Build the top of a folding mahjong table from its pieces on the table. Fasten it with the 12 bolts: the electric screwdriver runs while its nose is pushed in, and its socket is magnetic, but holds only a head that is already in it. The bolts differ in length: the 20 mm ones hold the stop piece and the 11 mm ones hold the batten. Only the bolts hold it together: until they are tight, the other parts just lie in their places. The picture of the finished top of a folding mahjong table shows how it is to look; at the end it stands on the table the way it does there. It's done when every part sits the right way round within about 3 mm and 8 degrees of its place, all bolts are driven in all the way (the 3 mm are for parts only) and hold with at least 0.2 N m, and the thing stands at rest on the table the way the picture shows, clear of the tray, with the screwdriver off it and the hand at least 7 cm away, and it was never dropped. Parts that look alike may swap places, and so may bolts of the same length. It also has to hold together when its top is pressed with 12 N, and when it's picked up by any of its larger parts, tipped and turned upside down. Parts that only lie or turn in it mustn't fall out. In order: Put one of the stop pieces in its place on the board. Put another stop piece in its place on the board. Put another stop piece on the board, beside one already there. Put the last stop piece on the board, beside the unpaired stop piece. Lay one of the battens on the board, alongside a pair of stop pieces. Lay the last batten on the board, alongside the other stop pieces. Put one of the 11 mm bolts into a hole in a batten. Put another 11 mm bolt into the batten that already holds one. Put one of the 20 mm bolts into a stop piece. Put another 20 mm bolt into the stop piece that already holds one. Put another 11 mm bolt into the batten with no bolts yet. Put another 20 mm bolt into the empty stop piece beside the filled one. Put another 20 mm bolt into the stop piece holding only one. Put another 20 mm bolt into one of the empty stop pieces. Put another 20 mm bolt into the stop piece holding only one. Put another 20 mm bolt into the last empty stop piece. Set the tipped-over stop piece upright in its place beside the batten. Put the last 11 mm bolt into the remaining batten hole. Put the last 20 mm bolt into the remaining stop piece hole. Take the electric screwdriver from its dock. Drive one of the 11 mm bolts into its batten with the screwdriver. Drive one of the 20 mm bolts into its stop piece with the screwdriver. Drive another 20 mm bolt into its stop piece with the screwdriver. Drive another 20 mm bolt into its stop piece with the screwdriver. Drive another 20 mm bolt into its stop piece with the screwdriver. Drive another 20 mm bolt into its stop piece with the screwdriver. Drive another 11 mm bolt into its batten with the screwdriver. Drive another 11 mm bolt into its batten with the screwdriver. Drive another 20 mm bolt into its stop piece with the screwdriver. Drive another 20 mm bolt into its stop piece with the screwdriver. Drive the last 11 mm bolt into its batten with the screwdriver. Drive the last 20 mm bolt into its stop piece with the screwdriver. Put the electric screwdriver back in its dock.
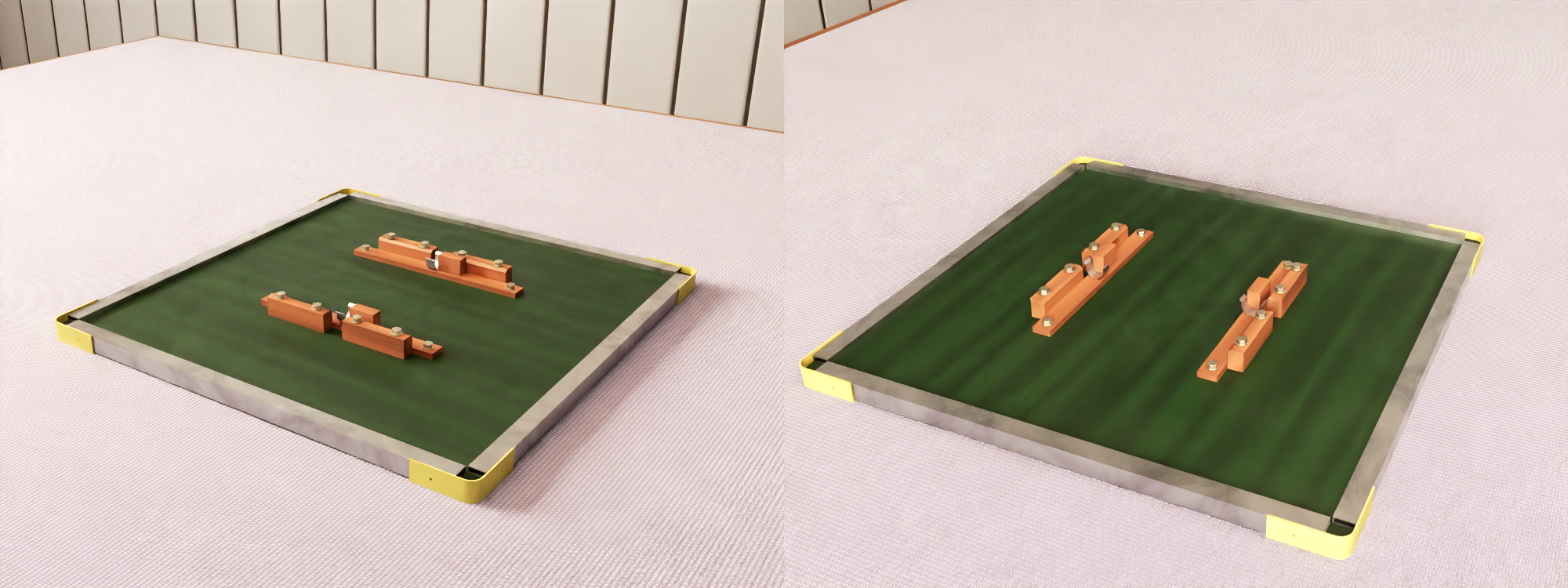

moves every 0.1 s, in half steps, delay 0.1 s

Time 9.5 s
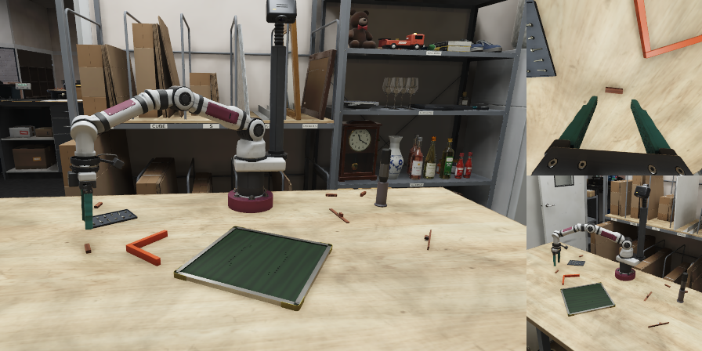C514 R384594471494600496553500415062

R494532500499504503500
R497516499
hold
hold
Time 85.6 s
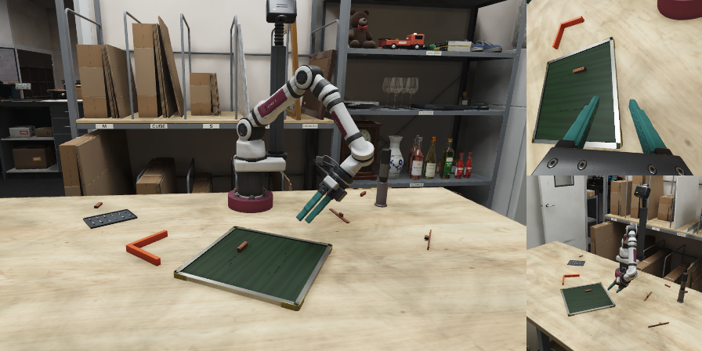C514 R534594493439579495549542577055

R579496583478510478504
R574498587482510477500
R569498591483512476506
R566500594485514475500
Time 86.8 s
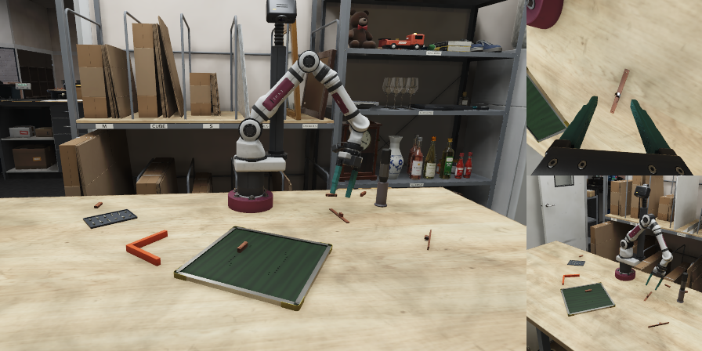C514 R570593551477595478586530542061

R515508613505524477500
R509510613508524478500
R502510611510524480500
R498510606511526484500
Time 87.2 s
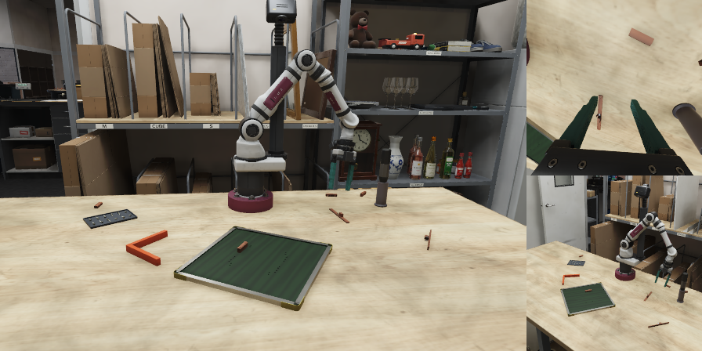C514 R574595574490598481595515527061

R494512595512526485500
R491514581511526488500
R490514565509524490500
R493516547509524495500
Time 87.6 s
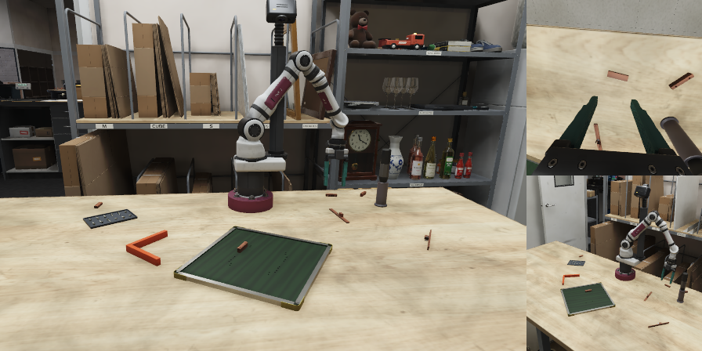C514 R573597593498599487599503510061

R494514527508520497500
R498508511
hold
hold
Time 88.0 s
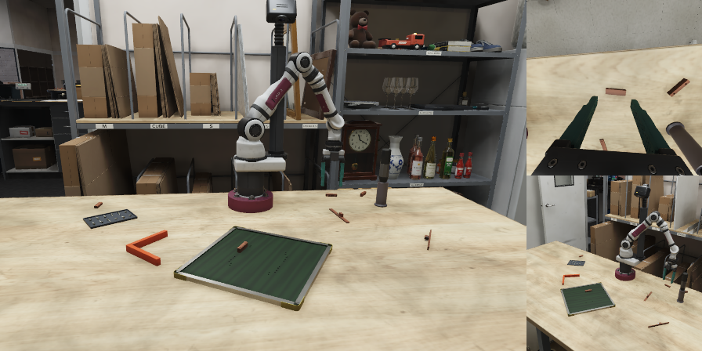C514 R572600600499600491600500498061

hold
hold
hold
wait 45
R499502503497500499500
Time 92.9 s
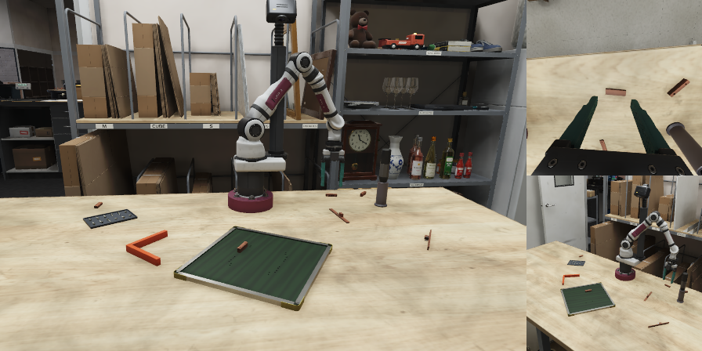C514 R572600600499600492600500498061

R499504503481500500500
R501508504460500501500
R504508505448500501500
R503508503445500500500
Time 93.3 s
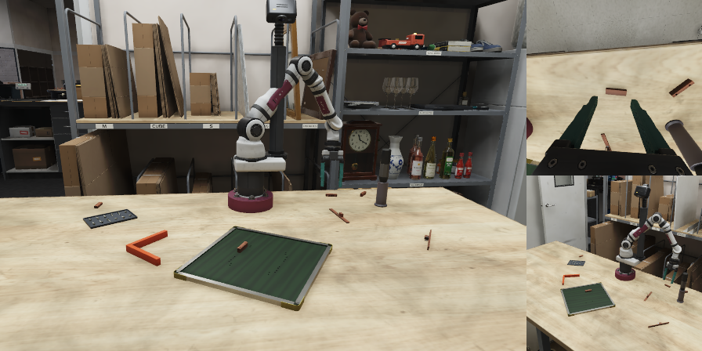C514 R572601600499596474600501498061

R503508503445500500500
R501508504445500500500
R501510504445500500500
R501510504448500501500
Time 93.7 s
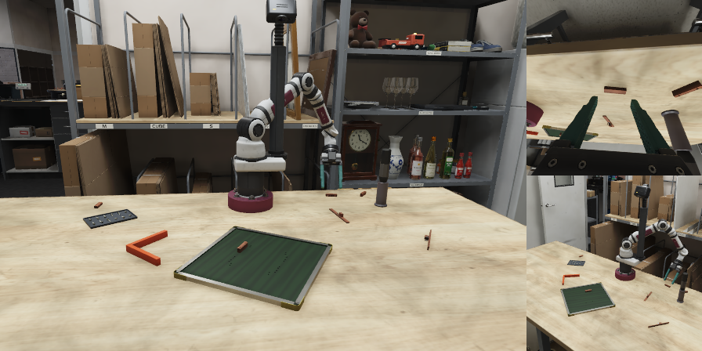C514 R572602601498579439600500497061

R501508502464498500500
hold
hold
hold
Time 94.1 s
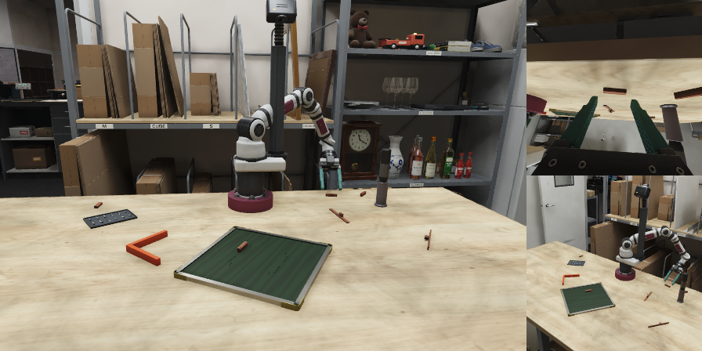C514 R572604602499564423600500498061

hold
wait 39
R500502500
R499512498498502501500
R499520496
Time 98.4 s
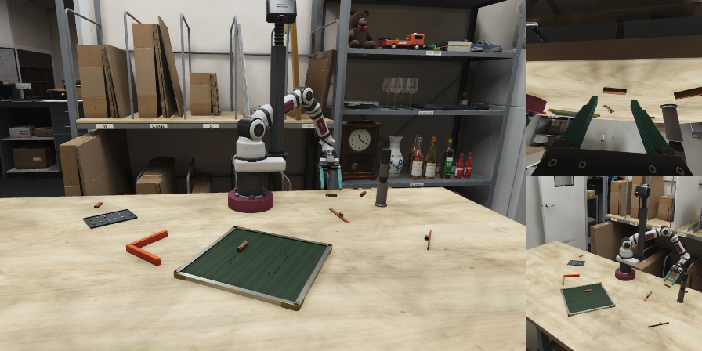C514 R572604602499565424600500498061

R499522496
R499518498
R500512500
R500506500501500502494
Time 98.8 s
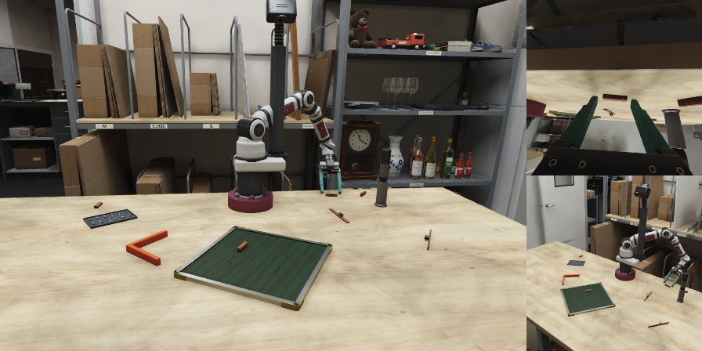C514 R572608601498564423600500497061

hold
R500500500500500500500
R500500500500500500494
hold
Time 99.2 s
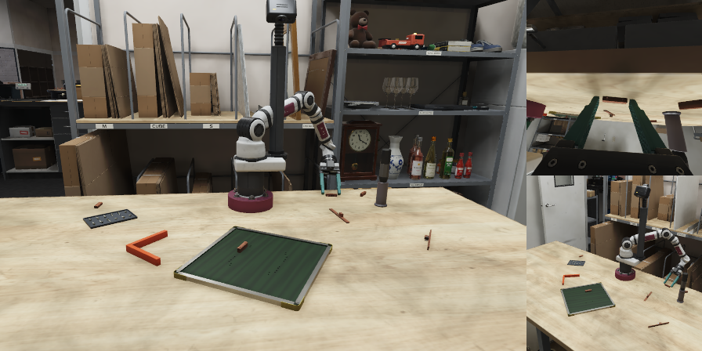C514 R572609601497564423600501497055

R500500500500500500494
hold
R500500500500500500494
hold
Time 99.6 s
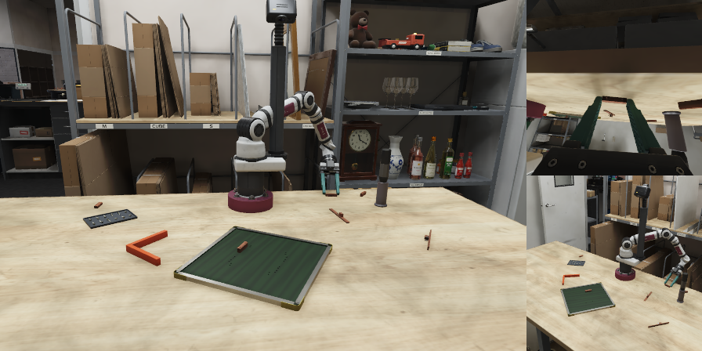C514 R572609601497564423600501497046

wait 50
R500496500
R501480497503498501500
R502464489508496504500
R503458465513492508500
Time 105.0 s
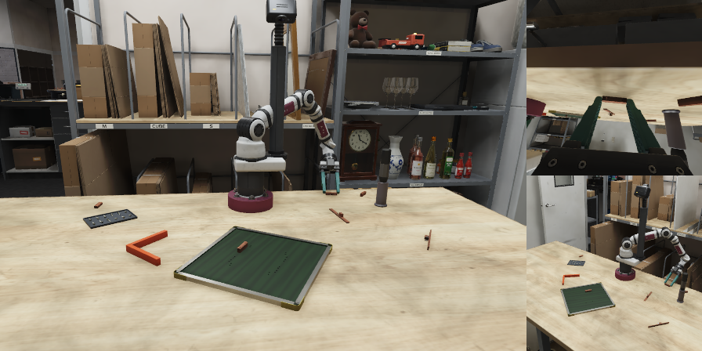C514 R572606601498565424600501498046

R502460438520486514500
R501464415523484518500
R498470406525482519500
R496476400525482519500
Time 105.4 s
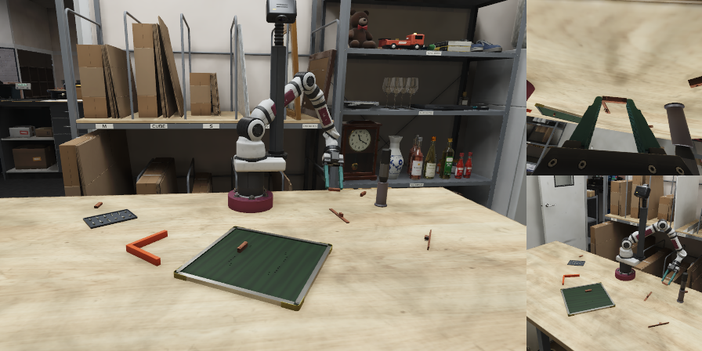C514 R573598587498576435599510509046

R495480398525482519500
R495484396525482519500
R491486398525482517500
R486488397525482517500
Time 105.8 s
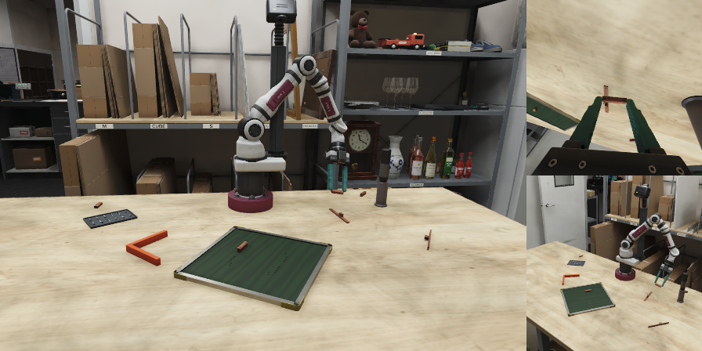C514 R571595567495587451595520525046

R484490398525480519500
R482492396525480519500
R479492395525482517500
R476494396523482518500
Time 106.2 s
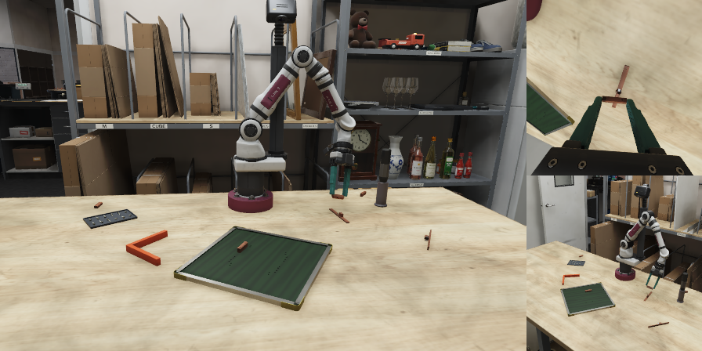C514 R568593546489594468588524542046

R474496397523482518500
R470498398523482520500
R466500400523482518500
R464502400523480518500
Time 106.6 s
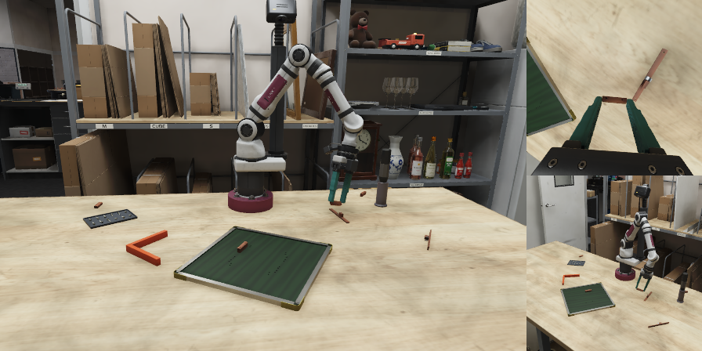C514 R562592525481597484578525557046

R462502399523480518500
R455504399521482518500
R452506400521484518500
R448508403521484518500
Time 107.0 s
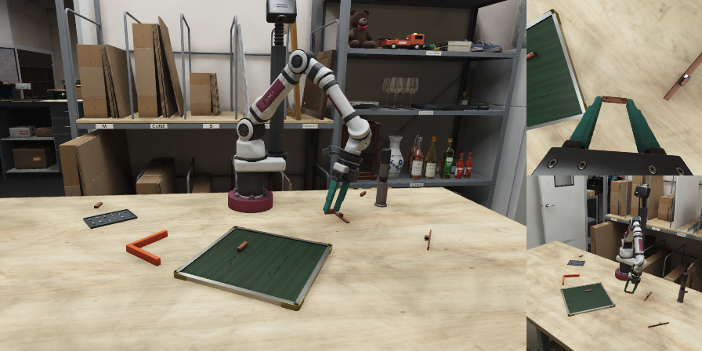C514 R553593505471596498568522570046

R447508404522482516500
R443510405522482516500
R437512407520482516500
R434514410520484516500
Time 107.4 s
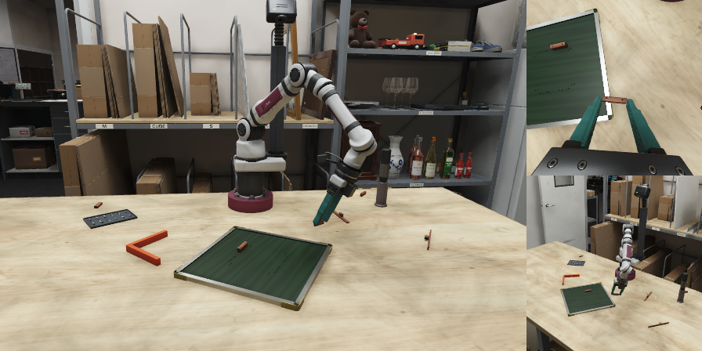C514 R542594486461591511557515581046

R435516414520484516500
R435518421520484516500
R438520428518484515500
R444520441515486514500
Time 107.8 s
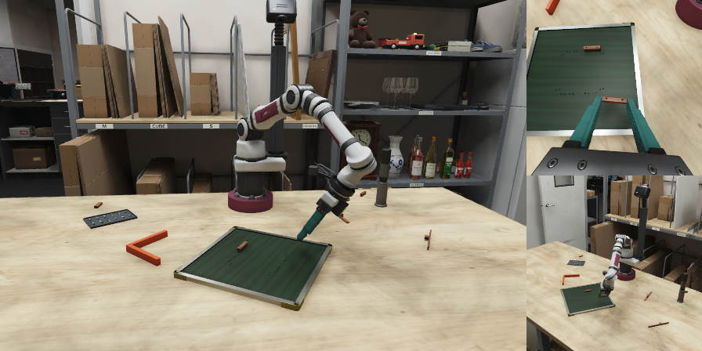C514 R529597469450584520547507588046

R452522453515488512500
R466524467512490511500
R478524480509492508500
R490516491
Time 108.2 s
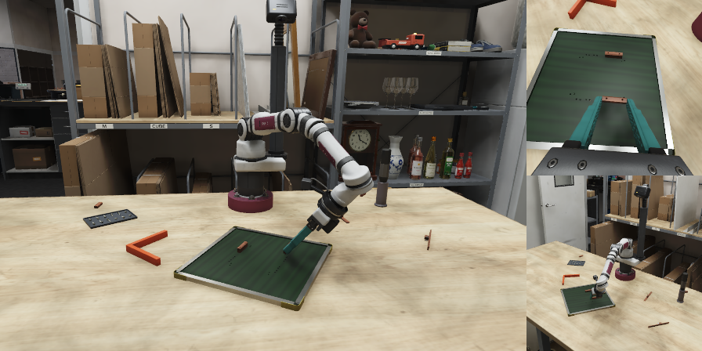C514 R520602461442578524539501592046

R496508495501498502500
hold
R500500500
hold
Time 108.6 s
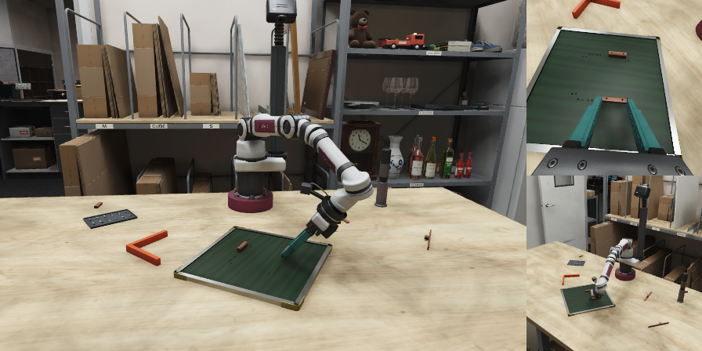C514 R519603460441577524538501592046

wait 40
R500502500
R499508498502500499500
R499512498
R499512498
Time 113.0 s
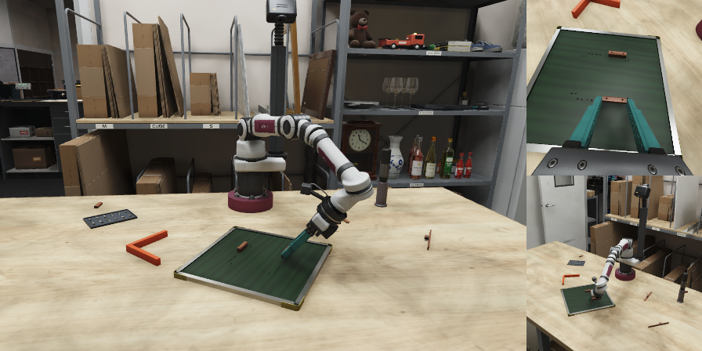C514 R519604460441577524538500592046

R500510500
R500508500
R500508500
R500508500
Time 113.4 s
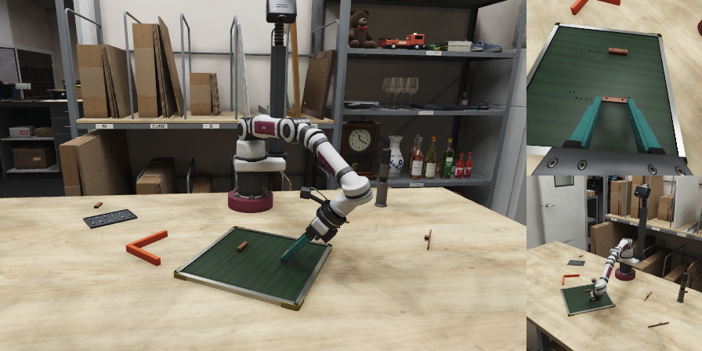C514 R519606460441577525538500592046

R500506500
hold
R500504500502500499500
hold
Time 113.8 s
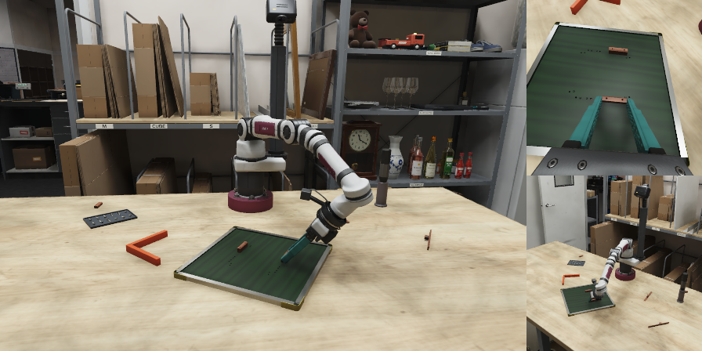C514 R519607460441577524538500592046

hold
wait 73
R500504500500500500514
R500504500500500500505
hold
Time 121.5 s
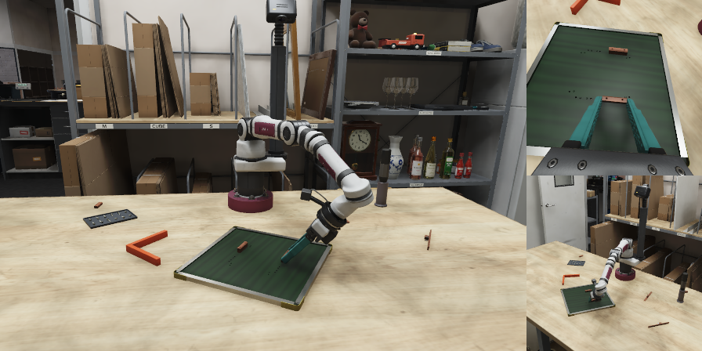C514 R519607460440576525538500592046

hold
hold
R500486500499498498500
R500466500
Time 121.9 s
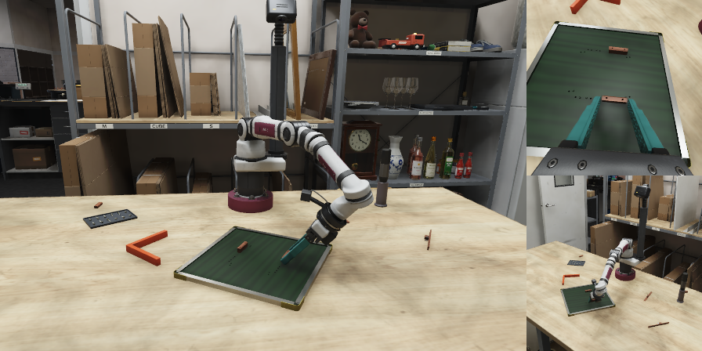C514 R519607460440576525538500592051

R505440503502496499500
R509422508504492499500
R515412518508486497500
R520406527509480497500
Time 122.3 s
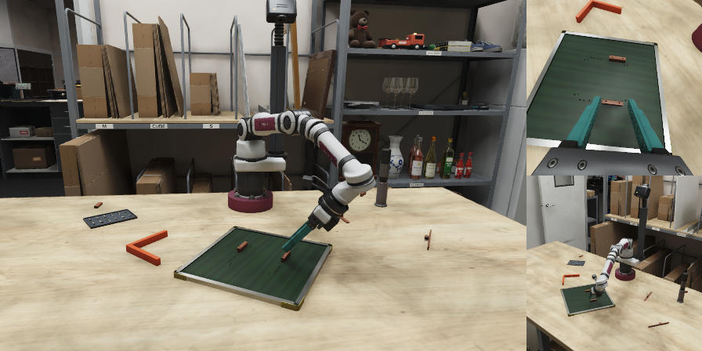C514 R520596460441577523535498594051

R530406538509476497500
R537410549511472494500
R543418557513470496500
R547424564513468496500
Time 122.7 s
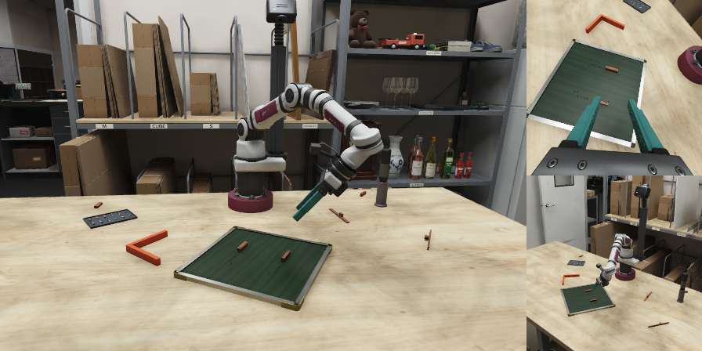C514 R526578467440578518518492598051

R549430570515466495500
R550436574515464493500
R549444576516462492500
R548450581516460492503
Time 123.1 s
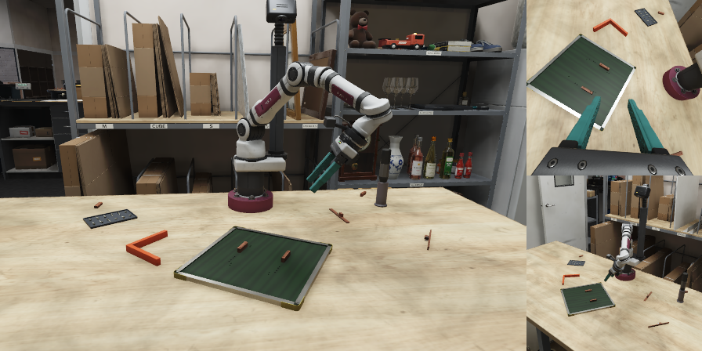C514 R535563481440580509494483598051

R550456585518458492500
R551460588518456492506
R552464590520454491500
R552468590520452491503
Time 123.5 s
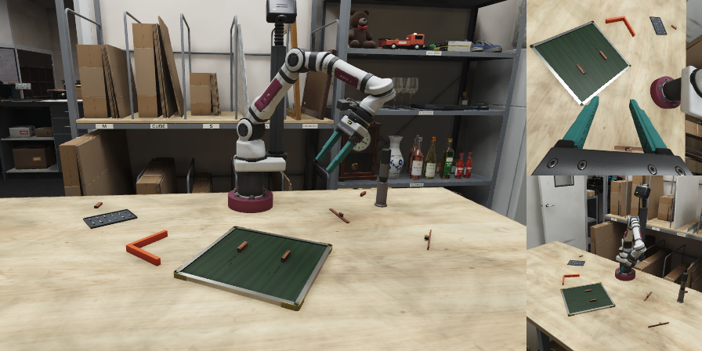C514 R546553498443582500463475589057

R552474592522450490500
R553480594522448490500
R554488592522448490500
R555492589521448489500
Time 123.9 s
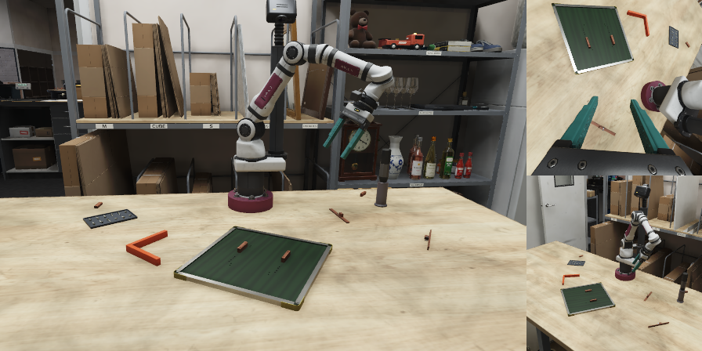C514 R556548516450586492433467567060

R557498588521450489500
R557502588521450489505
R559510588521448489500
R559516588521448489500
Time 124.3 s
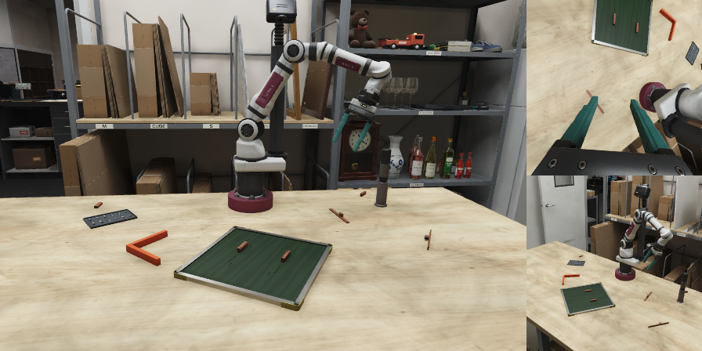C514 R567547534460591488412466533061

R560520590520450489500
R559526592520452489500
R559530594520454489500
R557534593520456489500
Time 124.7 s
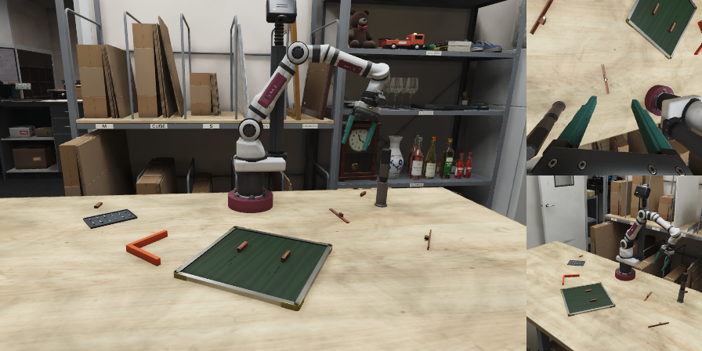C514 R579551552471595487405470495065

R556538591520458489503
R552544590518460490500
R549548589516462490495
R545550590516462490500
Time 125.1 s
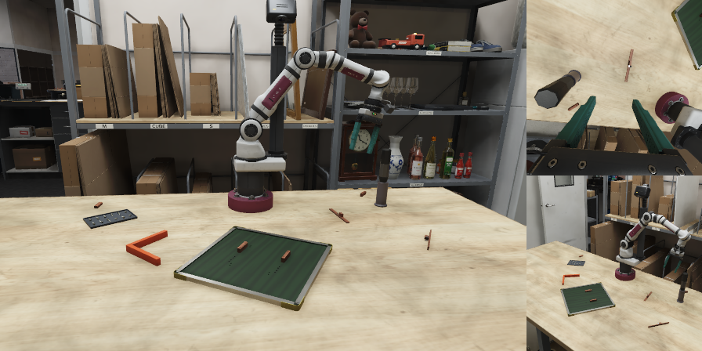C514 R590558570480598491409478464068

R542554587516464490500
R540560586516466490500
R536568581516468490500
R533576578514468491500
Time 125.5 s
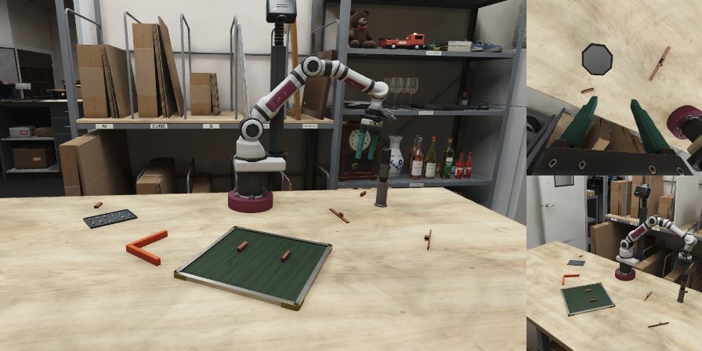C514 R599569587486599496421487440062

R527582569512472492500
R524584557512476492500
R516580541511480494500
R510572528507484496500
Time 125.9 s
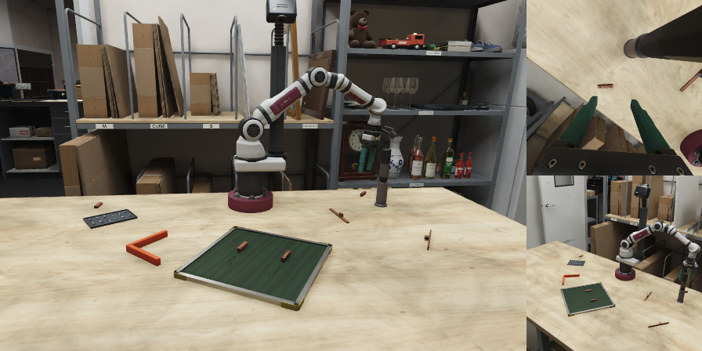C514 R604585601491600502434495425062

R508562516505490496500
R505550509505494496500
R501532504503496497500
hold
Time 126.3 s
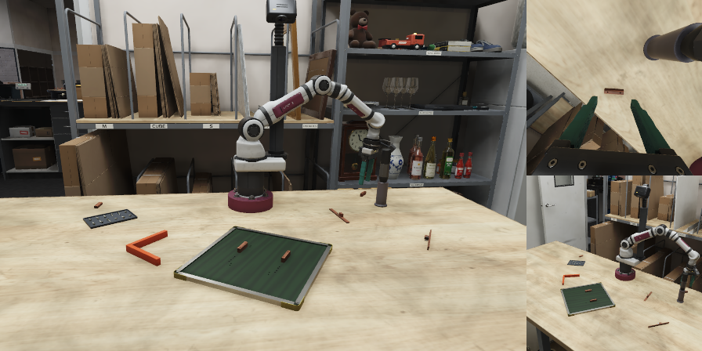C514 R606598605492600505441499420062

R500504500
hold
hold
hold
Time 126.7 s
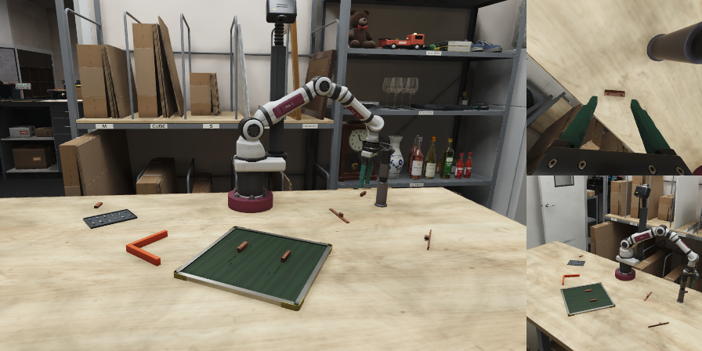C514 R606600605493600505441500419062

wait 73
R500508500501500502500
R498522501503500503500
R497532499507498508500
R498536501508498512500
R498532501
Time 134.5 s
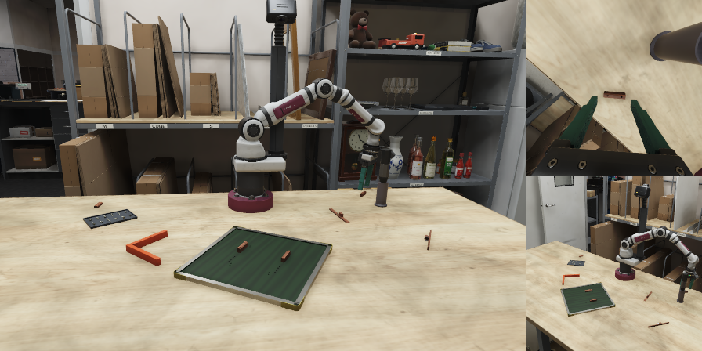C514 R606604605490599507442500419062

R499526503503500503500
R500516500
hold
hold
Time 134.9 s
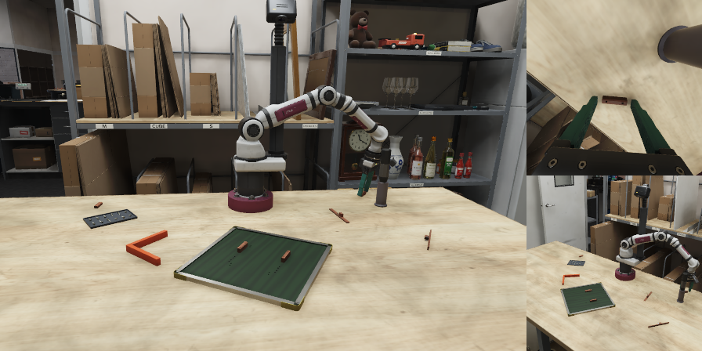C514 R606609606486599510442500418062

R500500500500500500494
hold
hold
R500500500500500500494
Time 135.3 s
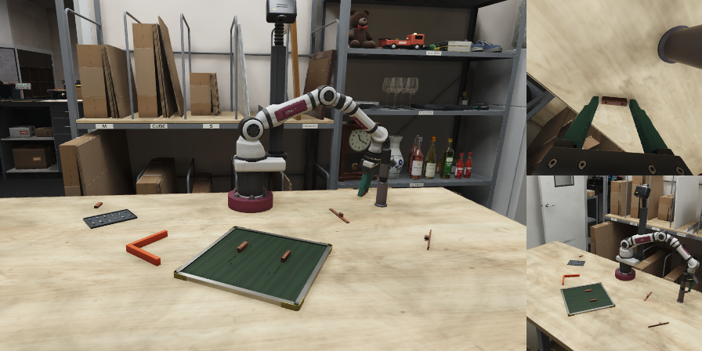C514 R605609605486598510442500419056

hold
R500500500500500500494
hold
R500498500500500500494
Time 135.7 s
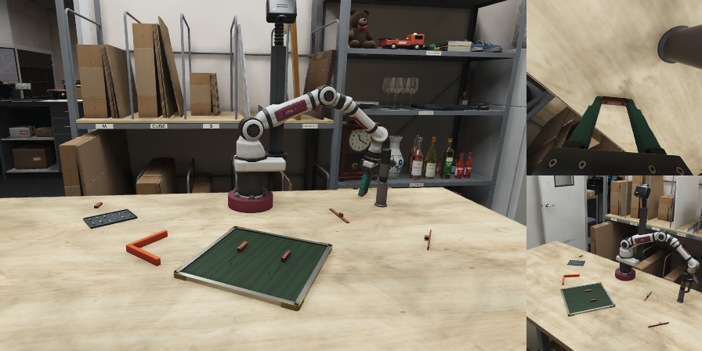C514 R605609605486598510442500419046

hold
R500500500
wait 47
R500498500
R500482500500502500500
